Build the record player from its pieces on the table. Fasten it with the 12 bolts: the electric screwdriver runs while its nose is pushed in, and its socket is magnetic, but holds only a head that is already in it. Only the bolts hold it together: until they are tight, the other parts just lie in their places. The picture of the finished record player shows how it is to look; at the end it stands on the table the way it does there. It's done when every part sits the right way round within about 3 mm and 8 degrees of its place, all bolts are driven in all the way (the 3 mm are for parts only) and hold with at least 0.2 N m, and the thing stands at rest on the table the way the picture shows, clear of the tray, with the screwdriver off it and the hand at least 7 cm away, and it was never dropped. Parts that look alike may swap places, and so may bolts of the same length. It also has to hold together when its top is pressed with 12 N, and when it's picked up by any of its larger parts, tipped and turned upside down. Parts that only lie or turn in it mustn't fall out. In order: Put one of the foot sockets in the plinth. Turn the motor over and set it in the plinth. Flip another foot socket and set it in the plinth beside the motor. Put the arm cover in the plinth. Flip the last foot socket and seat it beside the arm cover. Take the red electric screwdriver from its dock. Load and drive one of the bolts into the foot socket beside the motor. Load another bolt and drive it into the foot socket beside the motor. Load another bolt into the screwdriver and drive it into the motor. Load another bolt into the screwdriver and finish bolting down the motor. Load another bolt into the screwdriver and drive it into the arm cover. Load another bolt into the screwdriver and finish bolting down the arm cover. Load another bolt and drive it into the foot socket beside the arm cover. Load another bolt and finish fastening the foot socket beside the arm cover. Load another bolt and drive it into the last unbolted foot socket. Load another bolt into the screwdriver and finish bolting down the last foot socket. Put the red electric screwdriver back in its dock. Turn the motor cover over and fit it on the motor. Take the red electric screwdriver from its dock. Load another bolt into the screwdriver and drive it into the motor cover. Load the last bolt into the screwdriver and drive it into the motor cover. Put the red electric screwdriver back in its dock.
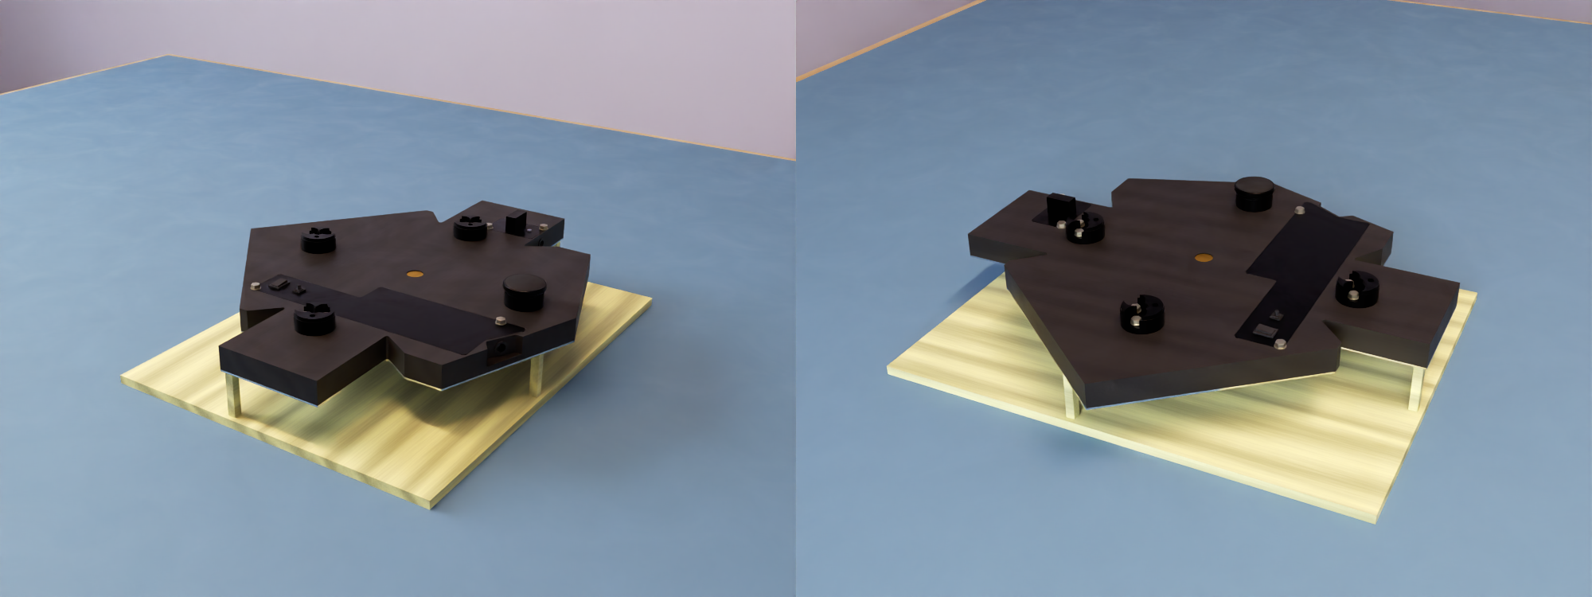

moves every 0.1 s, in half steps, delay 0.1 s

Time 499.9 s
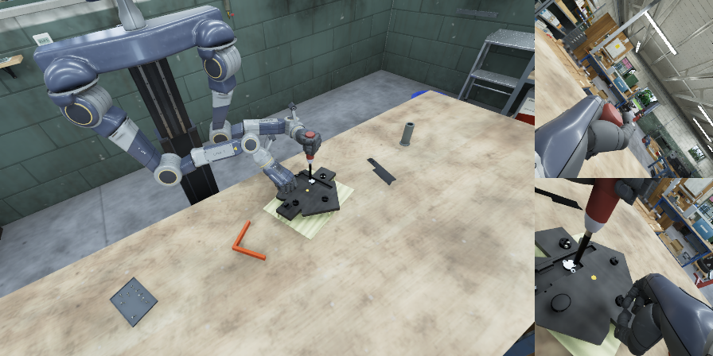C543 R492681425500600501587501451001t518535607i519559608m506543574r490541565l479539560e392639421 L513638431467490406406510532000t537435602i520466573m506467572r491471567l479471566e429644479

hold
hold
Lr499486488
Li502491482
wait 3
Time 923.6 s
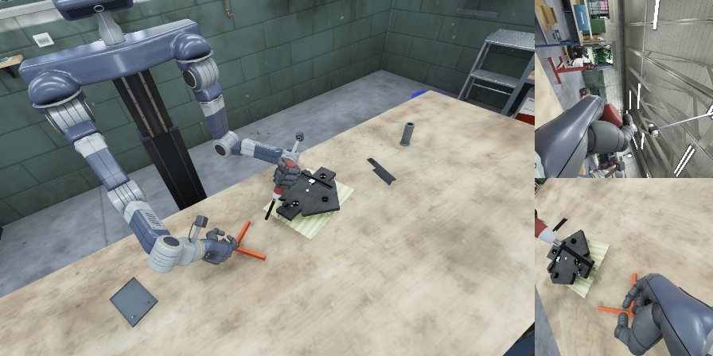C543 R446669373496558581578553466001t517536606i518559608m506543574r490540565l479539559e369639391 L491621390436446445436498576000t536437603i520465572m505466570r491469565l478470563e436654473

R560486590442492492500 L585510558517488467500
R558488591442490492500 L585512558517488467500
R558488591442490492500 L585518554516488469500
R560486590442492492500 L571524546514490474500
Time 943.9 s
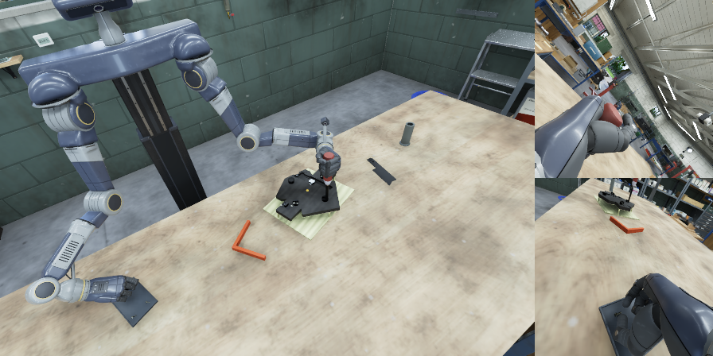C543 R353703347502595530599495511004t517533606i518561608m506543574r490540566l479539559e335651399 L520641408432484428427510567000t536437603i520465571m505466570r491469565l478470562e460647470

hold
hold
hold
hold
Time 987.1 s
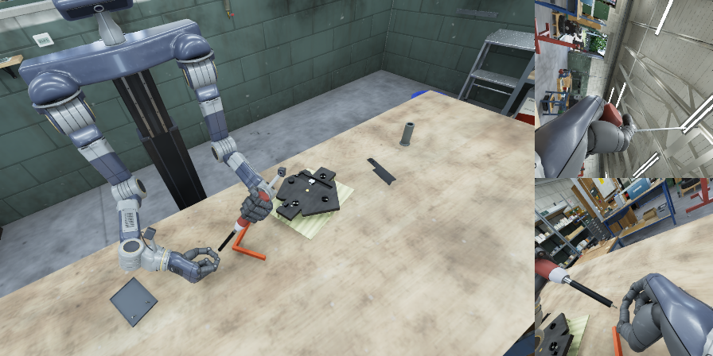C543 R440668351573538557557511419000t517542605i520550607m507545564r490543557l478542552e352653412 L468615359453419465447493585000t536437603i520465571m505466570r491469565l478470562e433653463

Rt500495501i499506500m500500506r499499504l501498505 Lm500487489
Rt500493501i498509500m500501507r500498505l501498507
Rm500500506 Lr498487490
Rm500499505r500500502l500499504
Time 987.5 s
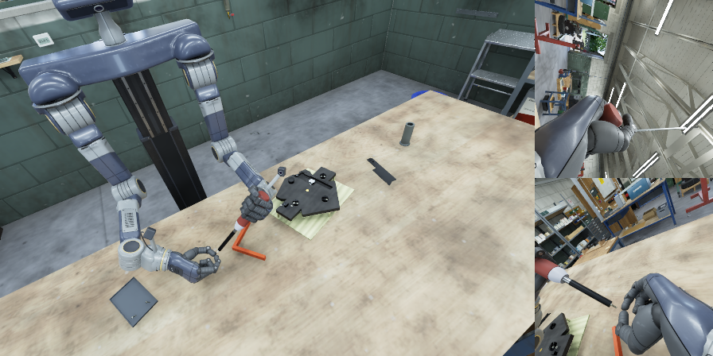C543 R440668351573538557557511419000t517536606i519557607m507545571r490541562l479540558e352653412 L468615360453419465447493585000t536437603i520465571m505466570r491469565l478470562e433653463

R498500500m500500502r500500502 L498496502
Rm500500502r500500502 L501494504
R494502499m500500501r500500502 L503492504
R490502498r500500502 L505490503
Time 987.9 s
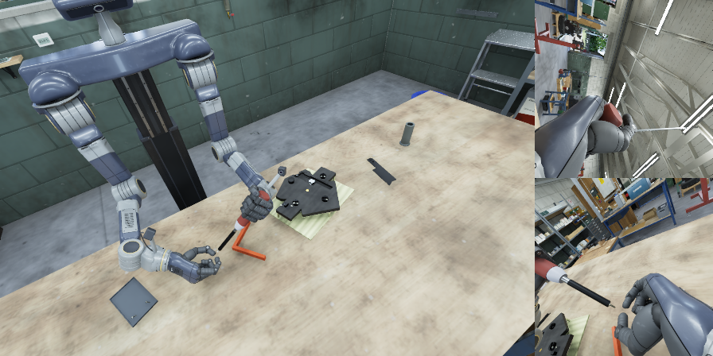C543 R439668350573538557558511419002t517535606i518559607m507544574r490541564l479539560e352653412 L469614360454419465448493585000t536437603i520465571m505466570r491469565l478470562e433653463

R485500492 L507488505500498498500
R478496487r500499501 L512490510502498498500r499487489
R476492489496500503500 L519492519503496495500
R486492502493500509500 L531496532506492489500
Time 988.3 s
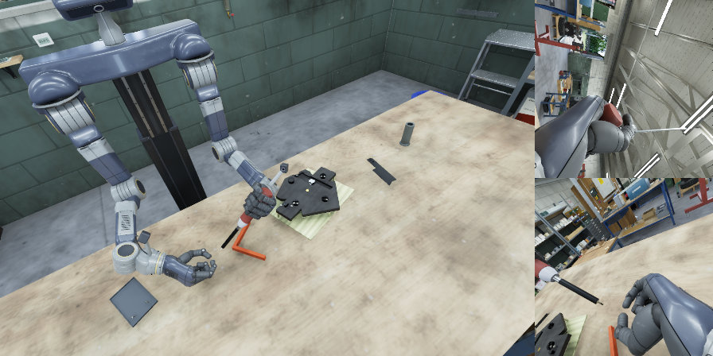C543 R435668348573539556557511419001t517535606i518559607m507544574r490540566l479539560e352653411 L472613362452420463446493584000t536437603i520465571m505466570r491469565l478470562e434654464

R503494518490500516500 L545500546512488484500
R530498538485500520500 L555508559515486480500m500487489
R551502557479500525500 L562512566517484475500
R563506568478500528500 L566516567516482473500
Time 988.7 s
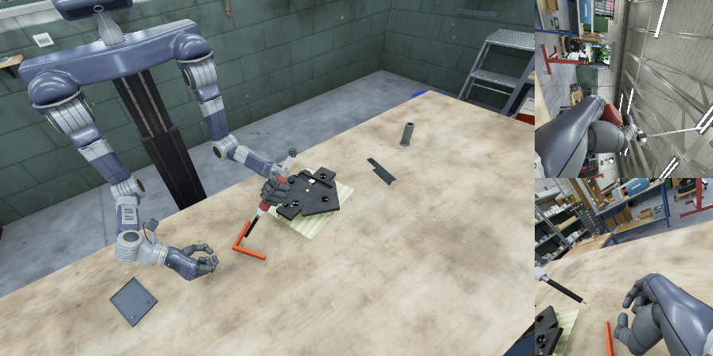C543 R441668355565556551556510418001t517535606i518559607m507544574r490540566l479539560e350653415 L484615373446433449436493577000t536437603i520465571m505466570r491469565l478470562e434654469

R565508569478500528500 L566514567518482471500
R565510571478500528500 L566512567518482473500
R567506573478500528500 L566512567518482473500
R570504575478500528500 L564514565518482473500
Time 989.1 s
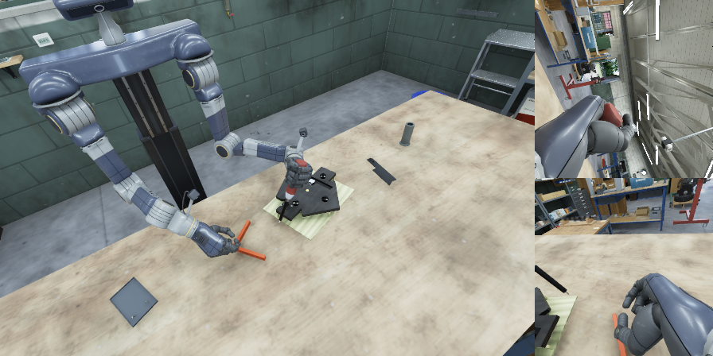C543 R455671370551576540554508416001t517535606i518559607m507544574r490540566l479539560e353653416 L499620387443453433425497566000t536437603i520465571m505466570r491469565l478470562e437654469

R570504575478500530500 L565514567518480471500
R566506575476500530500 L562514566518482471500e535494503
R563508574476500528500 L560516562517484475500
R565510573478500528500 L549520556513486480500l501491485
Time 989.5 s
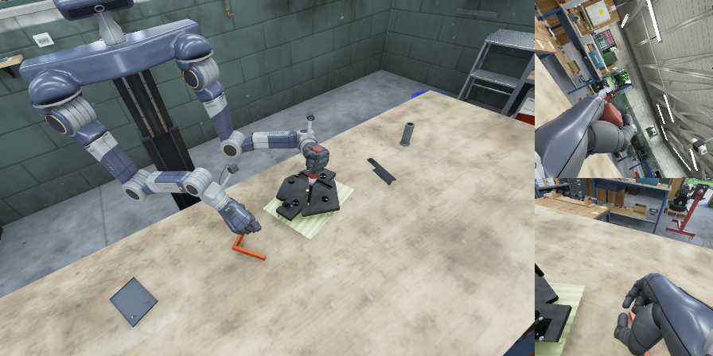C543 R470674386533591526553505415001t517535606i518559607m507544574r490540566l479539560e366649416 L514625401445474421417505555000t536437603i520465571m505466570r491469565l478470562e444653470

R567510573478500530500 L535526543512488482500
R572512574478500530500 L520530525508492489500
R571510570478500528500 L508530511503496493500
R560506562479500523500 L501522504
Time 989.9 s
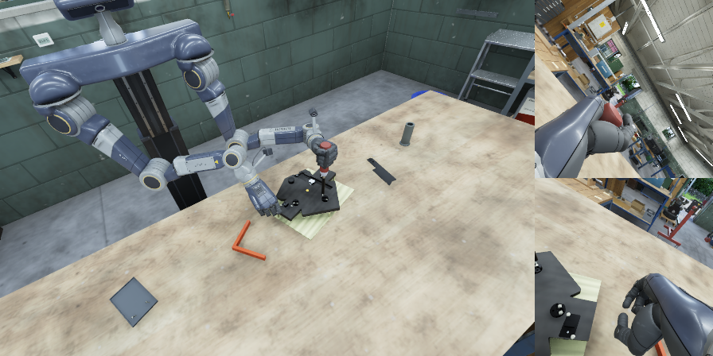C543 R486677402511599510552502414001t517535606i518559607m507544574r490540566l479539560e386636419 L520632407449483416414510550000t536437603i520465571m506466570r491469565l479470562e447652470

R544504550485500518500 L496512503502500498500
R525502535490500514500
R511502521493500509500
R503500510
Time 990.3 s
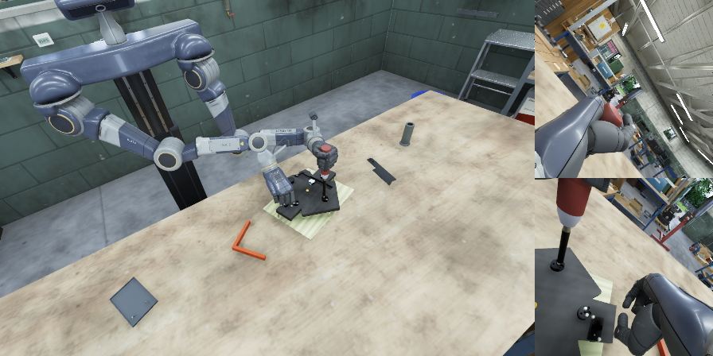C543 R493678409500600500551501414001t517535606i518559607m507544574r490540566l479539560e399622425 L520634408449483416414510550000t536437603i520465571m506466570r491469565l479470562e446652470

hold
hold
hold
hold
Ll500491485
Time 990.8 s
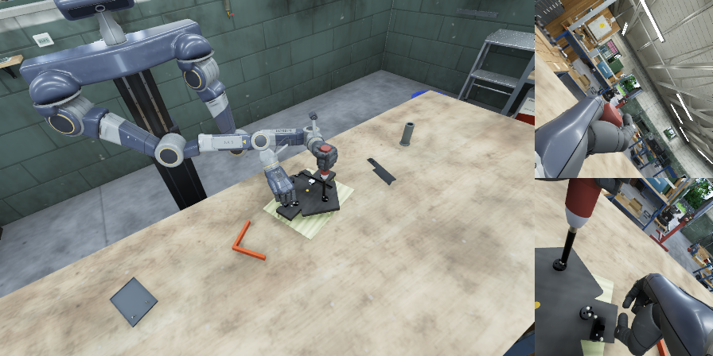C543 R493678410500600500552501414001t517535606i518559607m507544574r490540566l479539560e400621425 L520634408449483416414510550000t536437603i520465571m506466570r491469565l478470562e446652470

Lm500487490
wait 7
Lr498487490
hold
hold
Li502491484
hold
hold
hold
hold
hold
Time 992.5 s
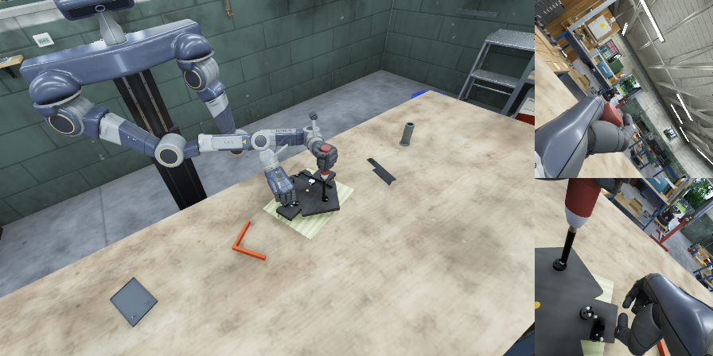C543 R493678410500600500552501414001t517535606i518559607m507544574r490540566l479539560e400621425 L520634408449483416414510550000t536437603i520465571m506466570r491469565l478470562e446652470

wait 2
Lr499487489
L496498501
L496502501m499487489
L494506501
